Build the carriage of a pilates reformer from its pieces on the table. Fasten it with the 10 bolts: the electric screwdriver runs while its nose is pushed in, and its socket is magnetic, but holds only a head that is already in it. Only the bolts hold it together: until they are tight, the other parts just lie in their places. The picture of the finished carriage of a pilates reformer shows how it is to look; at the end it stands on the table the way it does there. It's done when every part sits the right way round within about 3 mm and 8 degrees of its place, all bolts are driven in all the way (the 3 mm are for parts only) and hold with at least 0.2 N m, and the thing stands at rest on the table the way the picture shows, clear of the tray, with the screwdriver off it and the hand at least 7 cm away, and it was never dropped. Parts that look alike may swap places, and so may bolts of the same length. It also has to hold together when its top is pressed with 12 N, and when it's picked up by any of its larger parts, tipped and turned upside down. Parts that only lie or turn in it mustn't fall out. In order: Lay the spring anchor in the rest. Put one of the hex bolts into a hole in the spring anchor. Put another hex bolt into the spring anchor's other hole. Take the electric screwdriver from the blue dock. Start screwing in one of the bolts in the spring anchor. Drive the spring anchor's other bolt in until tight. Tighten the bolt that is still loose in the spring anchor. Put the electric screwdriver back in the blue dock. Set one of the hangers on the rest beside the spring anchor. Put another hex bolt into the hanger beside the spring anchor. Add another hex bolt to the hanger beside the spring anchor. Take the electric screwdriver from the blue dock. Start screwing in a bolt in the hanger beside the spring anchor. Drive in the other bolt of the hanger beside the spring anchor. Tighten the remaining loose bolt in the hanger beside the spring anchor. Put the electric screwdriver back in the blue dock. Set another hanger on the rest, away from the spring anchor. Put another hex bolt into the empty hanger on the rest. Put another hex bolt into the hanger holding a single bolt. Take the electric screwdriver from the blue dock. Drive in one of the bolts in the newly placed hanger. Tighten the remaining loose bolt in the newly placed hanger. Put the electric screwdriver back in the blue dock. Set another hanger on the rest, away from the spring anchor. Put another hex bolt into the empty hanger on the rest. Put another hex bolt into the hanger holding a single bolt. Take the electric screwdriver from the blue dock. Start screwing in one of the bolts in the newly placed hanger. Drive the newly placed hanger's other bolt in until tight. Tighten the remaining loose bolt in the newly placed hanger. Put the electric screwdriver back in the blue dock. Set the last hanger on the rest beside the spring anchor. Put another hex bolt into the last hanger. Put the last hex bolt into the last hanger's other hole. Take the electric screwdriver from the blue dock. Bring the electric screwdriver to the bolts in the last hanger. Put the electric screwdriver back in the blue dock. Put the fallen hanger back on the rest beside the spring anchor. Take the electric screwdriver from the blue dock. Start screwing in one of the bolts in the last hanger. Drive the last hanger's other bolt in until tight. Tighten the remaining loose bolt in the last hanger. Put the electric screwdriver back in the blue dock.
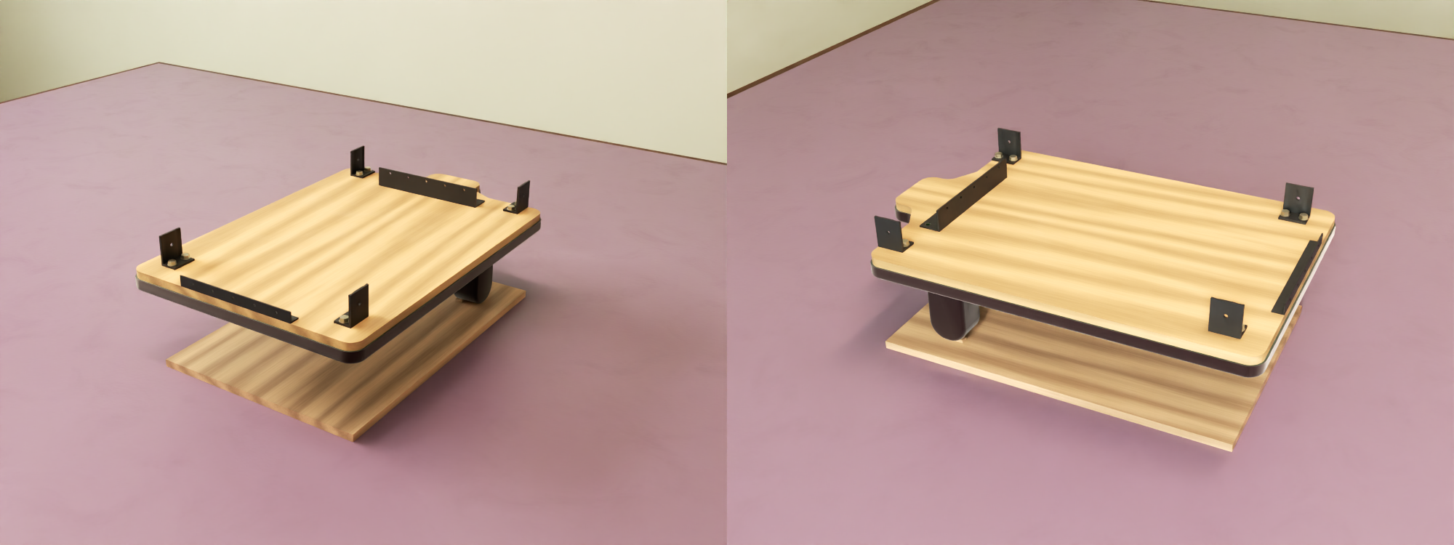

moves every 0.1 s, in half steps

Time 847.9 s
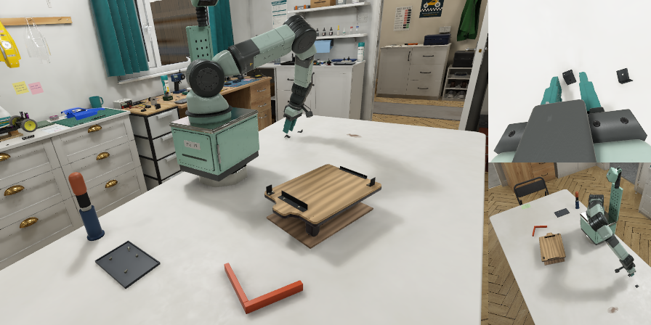C525 R545623607473594522562500578032e547511537

R496516498500472500500
R498514498500480500500
R500510498500488500500
hold
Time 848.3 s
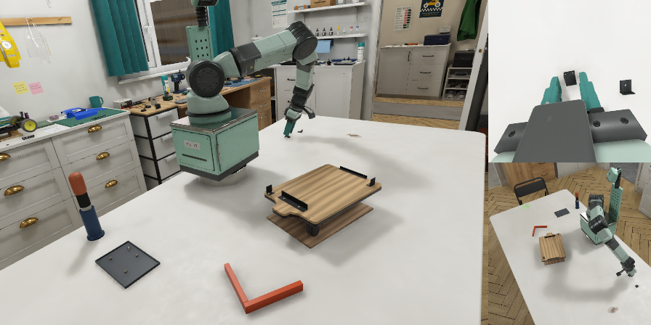C525 R545626606470594517549500587032e548515537

hold
R500500500500500500500
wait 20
R500504500
R500510500500498500500
R500514500
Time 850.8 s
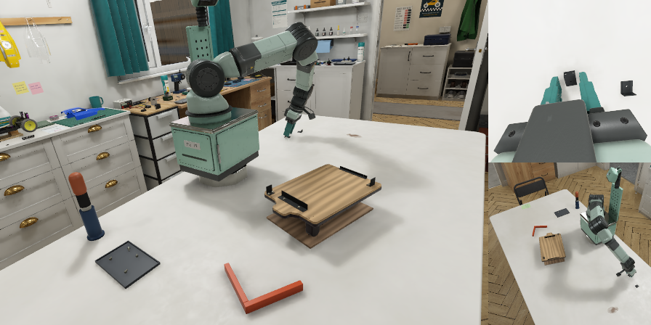C525 R545626606470594517549500587032e548516538

R500512500
R500508502
R500506500
R500504500
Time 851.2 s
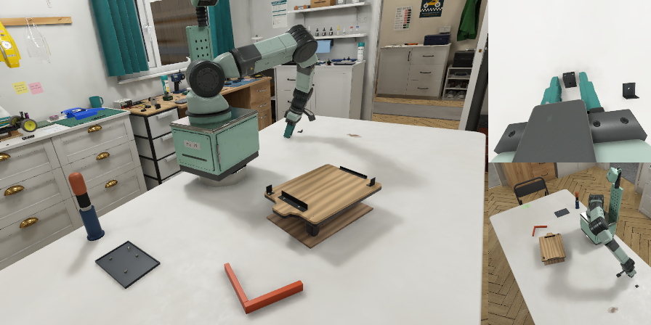C525 R545629606470594517548500588032e548518538

R500504500
hold
R500502500500500500468
hold
